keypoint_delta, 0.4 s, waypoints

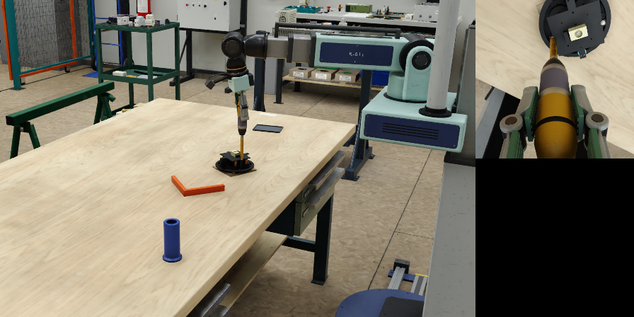R 27 523 1890, 15 99 7, -27 -2 96, 30. Base. Camera 1488, 1 34 94, 100 -2 0

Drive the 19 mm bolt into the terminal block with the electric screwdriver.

R500506500492500529508501471
